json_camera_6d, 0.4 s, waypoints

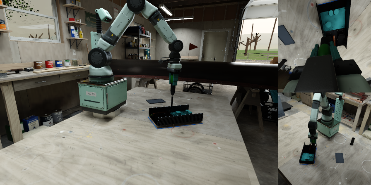R 216 -61 965, -1 97 26, 25 25 -93, 36. Camera 418, 1 -97 -26
{"arm": {"position": [0.216, -0.061, 0.965], "rotation": [0.967, -0.058, 0.248, 0.255, 0.254, -0.933], "gripper": 0.036}}

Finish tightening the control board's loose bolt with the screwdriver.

{"arm": {"position": [0.213, -0.044, 0.973], "rotation": [0.967, -0.057, 0.249, 0.255, 0.255, -0.933], "gripper": 0.001}}
